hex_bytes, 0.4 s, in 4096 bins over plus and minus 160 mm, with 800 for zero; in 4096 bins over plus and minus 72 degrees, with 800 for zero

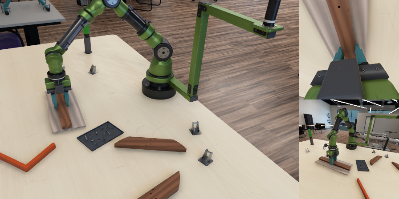R -355 647 964, -1 100 0, -92 -1 -39, 37. Camera 674, 2 54 84, 100 -3 0

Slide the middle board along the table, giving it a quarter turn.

8007F98488007FF7EA56B
